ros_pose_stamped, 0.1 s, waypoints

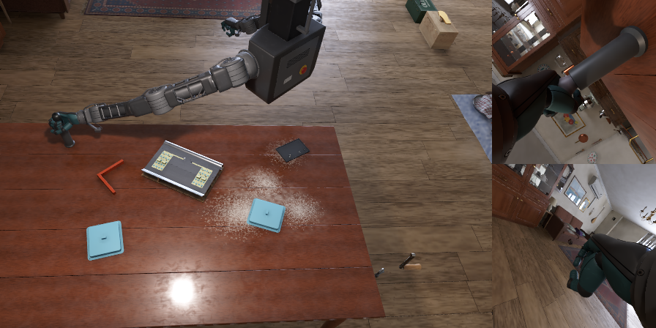R 621 -261 113, 43 -1 -90, 90 0 43, 2, tips 17 34 106, 18 60 108, 7 43 74, -10 40 66. L 526 893 141, -16 99 -6, -99 -15 5, 0, tips 36 -63 103, 20 -35 70, 5 -33 70, -9 -31 64. Base. Camera -778 1102 1419, 38 -46 -80, -70 -71 8
right_pose: {position: {x: 0.6206, y: -0.2605, z: 0.1129}, orientation: {x: 0.689, y: 0.691, z: 0.152, w: 0.157}}
right_gripper: {position: 0.0024}
right_thumb: {thumb_x: 0.0172, thumb_y: 0.0341, thumb_z: 0.1063}
right_index: {index_x: 0.0183, index_y: 0.0598, index_z: 0.1080}
right_middle: {middle_x: 0.0067, middle_y: 0.0432, middle_z: 0.0741}
right_ring: {ring_x: -0.0102, ring_y: 0.0401, ring_z: 0.0660}
left_pose: {position: {x: 0.5259, y: 0.8926, z: 0.1411}, orientation: {x: -0.542, y: 0.488, z: 0.532, w: 0.431}}
left_gripper: {position: 0.0000}
left_thumb: {thumb_x: 0.0356, thumb_y: -0.0629, thumb_z: 0.1031}
left_index: {index_x: 0.0197, index_y: -0.0353, index_z: 0.0698}
left_middle: {middle_x: 0.0054, middle_y: -0.0332, middle_z: 0.0698}
left_ring: {ring_x: -0.0089, ring_y: -0.0307, ring_z: 0.0642}
base: {forward: 0.0000, left: 0.0000, turn_left: 0.000}

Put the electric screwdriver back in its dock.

right_pose: {position: {x: 0.6214, y: -0.2603, z: 0.1127}, orientation: {x: 0.689, y: 0.691, z: 0.152, w: 0.157}}
right_gripper: {position: 0.0026}
right_thumb: {thumb_x: 0.0173, thumb_y: 0.0345, thumb_z: 0.1069}
right_index: {index_x: 0.0179, index_y: 0.0600, index_z: 0.1078}
right_middle: {middle_x: 0.0067, middle_y: 0.0439, middle_z: 0.0735}
right_ring: {ring_x: -0.0102, ring_y: 0.0400, ring_z: 0.0659}
left_pose: {position: {x: 0.5268, y: 0.8928, z: 0.1380}, orientation: {x: -0.538, y: 0.489, z: 0.535, w: 0.429}}
left_thumb: {thumb_x: 0.0346, thumb_y: -0.0636, thumb_z: 0.1029}
left_index: {index_x: 0.0207, index_y: -0.0434, index_z: 0.0550}
left_middle: {middle_x: 0.0055, middle_y: -0.0483, middle_z: 0.0621}
left_ring: {ring_x: -0.0094, ring_y: -0.0417, ring_z: 0.0492}
base: {forward: -0.0001, left: 0.0000, turn_left: -0.001}
